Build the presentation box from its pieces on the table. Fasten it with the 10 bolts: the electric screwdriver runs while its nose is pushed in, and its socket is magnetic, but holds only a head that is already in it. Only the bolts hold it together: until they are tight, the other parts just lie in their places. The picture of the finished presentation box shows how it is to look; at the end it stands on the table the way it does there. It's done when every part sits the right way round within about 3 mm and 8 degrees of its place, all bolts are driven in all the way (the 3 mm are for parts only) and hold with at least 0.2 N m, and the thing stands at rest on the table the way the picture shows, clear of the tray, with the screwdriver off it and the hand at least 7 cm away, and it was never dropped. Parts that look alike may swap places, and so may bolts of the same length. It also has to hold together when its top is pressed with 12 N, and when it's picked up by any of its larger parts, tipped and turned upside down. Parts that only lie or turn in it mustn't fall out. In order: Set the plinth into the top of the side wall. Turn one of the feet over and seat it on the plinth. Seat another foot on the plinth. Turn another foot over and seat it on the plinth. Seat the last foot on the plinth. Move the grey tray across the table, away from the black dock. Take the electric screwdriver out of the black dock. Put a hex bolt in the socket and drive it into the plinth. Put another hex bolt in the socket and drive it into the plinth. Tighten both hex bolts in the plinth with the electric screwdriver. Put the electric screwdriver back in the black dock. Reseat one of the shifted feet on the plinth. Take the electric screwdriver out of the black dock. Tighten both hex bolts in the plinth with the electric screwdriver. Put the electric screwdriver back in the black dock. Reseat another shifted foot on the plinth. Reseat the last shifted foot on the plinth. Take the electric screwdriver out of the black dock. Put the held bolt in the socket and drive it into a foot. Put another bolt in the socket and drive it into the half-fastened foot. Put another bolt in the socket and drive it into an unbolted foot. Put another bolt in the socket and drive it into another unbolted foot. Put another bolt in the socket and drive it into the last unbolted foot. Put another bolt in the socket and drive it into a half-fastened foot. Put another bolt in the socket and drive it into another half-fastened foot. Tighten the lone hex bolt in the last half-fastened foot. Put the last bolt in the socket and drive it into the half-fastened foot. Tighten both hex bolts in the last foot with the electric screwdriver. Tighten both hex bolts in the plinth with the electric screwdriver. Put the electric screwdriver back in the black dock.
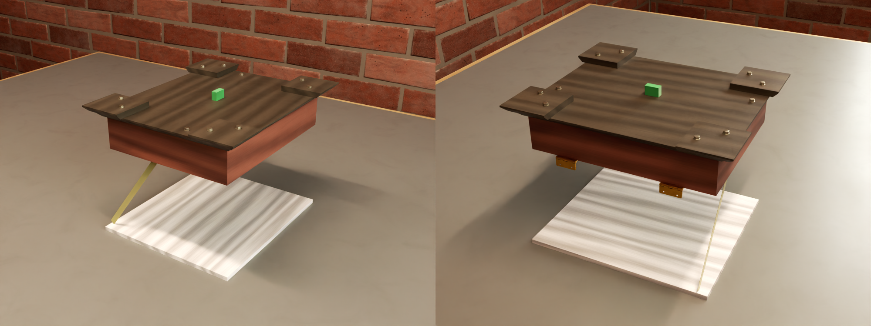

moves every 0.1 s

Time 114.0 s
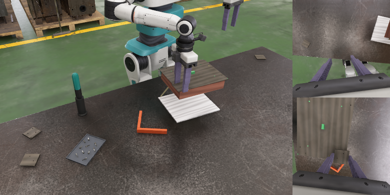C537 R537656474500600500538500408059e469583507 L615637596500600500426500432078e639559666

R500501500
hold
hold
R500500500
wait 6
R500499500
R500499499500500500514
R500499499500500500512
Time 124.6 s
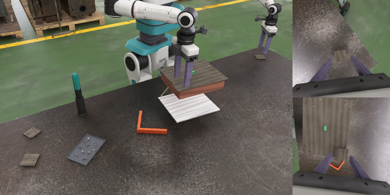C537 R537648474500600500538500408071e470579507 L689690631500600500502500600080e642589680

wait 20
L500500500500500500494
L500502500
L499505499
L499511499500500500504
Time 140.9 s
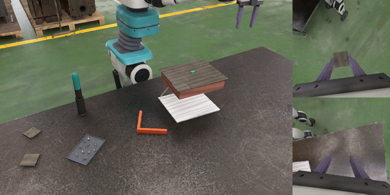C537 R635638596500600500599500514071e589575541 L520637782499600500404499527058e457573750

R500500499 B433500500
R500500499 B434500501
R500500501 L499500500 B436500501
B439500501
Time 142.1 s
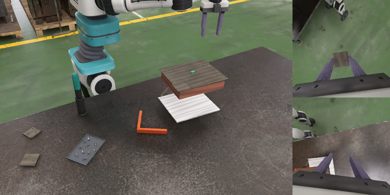C537 R585638570501600500599499514071e536575513 L470637755500600500404500527058e403573722

R501501496500501501500 L506501499500501500500 B500500491
R499500490500502500500 L511500497500502500500 B500500484
R498500485500503500500 L514499495500502500500 B500500478
R498500484500503500500 L516499494500502500500 B500500471
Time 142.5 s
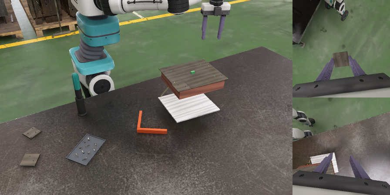C537 R583638556500600500600500505071e531575505 L484637751499600499406500534058e413573723

R497500485500503500500 L516500494500503500500 B499500465
R496500485500503500500 L516500494501503500500 B499500459
R496500484500503500500 L515499493501503500500 B500500453
R496500485500502500500 L515499492500503499500 B500500448
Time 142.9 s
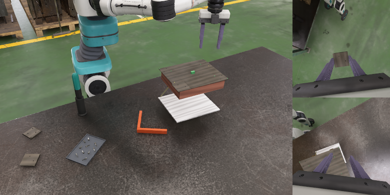C537 R575638529501600500599499488071e516576487 L512637738499600500414499551058e436572722

R496500487500502501500 L514500492500503499500 B500500443
R495500488500503501500 L512500492 B500500438
R494500488500503500500 L511500492500502500500 B500500433
R494500489 L510500492500502500500 B500500430
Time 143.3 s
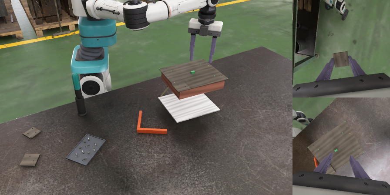C537 R557638495500600500594500465071e492577468 L545637713499600500428500569058e466572715

R494499491500501500500 L509499492500502500500 B500500427
R495499493500502500500 L507500493 B500500424
R495500494 L505500493500502499500 B500500421
R495501495500501500500 L504500494 B500500419
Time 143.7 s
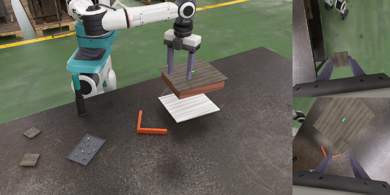C537 R529638464500600500581500442071e459577454 L574637677500600500449500586058e497571699

R495500496500501500500 L503500495 B500500418
R496500497 L502500496500501500500 B500500417
L502500498 B500500417
R499500500 L501499499 B500500418
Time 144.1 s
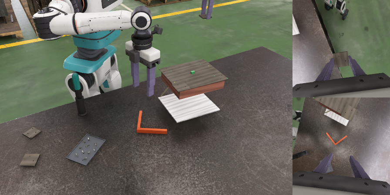C537 R493638440501600500563500423071e422578449 L592637634499600500473500596058e525571674

L500499500 B500500419
R501500501 L499500502 B500500420
R502500501 L499500503 B500500422
R504500501 L500500504500499499500 B500500425
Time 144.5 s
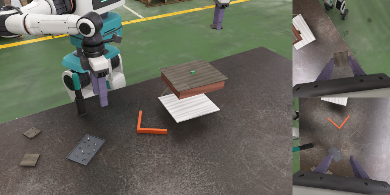C537 R456638428501600500543500410071e389578454 L599637593499600500497500600058e543571648

R505500502 L500500506 B500500428
R507500502500499500500 L500500508500499500500 B500500431
R508499501500498500500 L500500509500498500500 B500500435
R509500500500498501500 L501500510500498500500 B500500439
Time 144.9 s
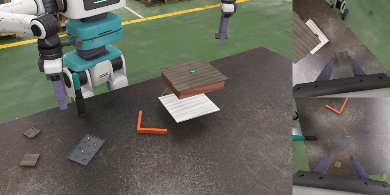C537 R425638425500600500525500403071e364577463 L597637559500600500516500599058e553572623

R510500501500498501500 L502500511500498500500 B500500444
R511500501500498500500 L502500512500498500500 B500500450
R513500500500498500500 L503500514500498500500 B500500455
R514500499500498500500 L503500515500498500500 B500500461
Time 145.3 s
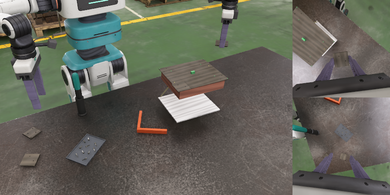C537 R406638426500600500513500401071e349577473 L592637539500600500528500596058e558572607

R514500498500497500500 L504500515500497501500 B500500467
R515500498500497500500 L505500516500497501500 B500500474
R516500498500497500500 L505500516500497500500 B500500480
R516500498500497500500 L505500517500497500500 B500500486
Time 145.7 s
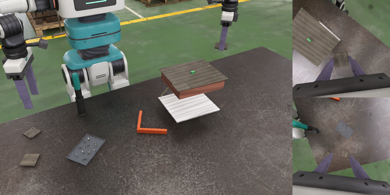C537 R401638427500600500510500400071e345576477 L591637533500600500530500595058e560573601

R516499498499497500500 L505500517500497500500 B500500493
R517499498499497500500 L505500517500497500500
R514500498500498500500 L505500515500498500500
R509500499 L503500510500499500500
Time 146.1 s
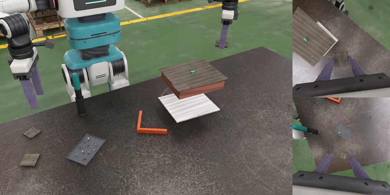C537 R406638426500600500513500401071e349576475 L593637539500600500527500596058e560574606

R505500500500499500500 L501500505
hold
hold
hold
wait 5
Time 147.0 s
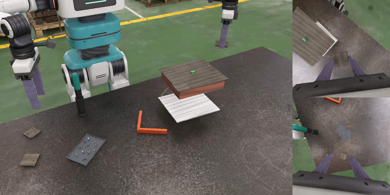C537 R407638426500600500513500401071e350576475 L593637540500600500527500596058e560574607

L500501497500498500500
L500502491500496500500
L499504480500492500500
L498505469500487500500
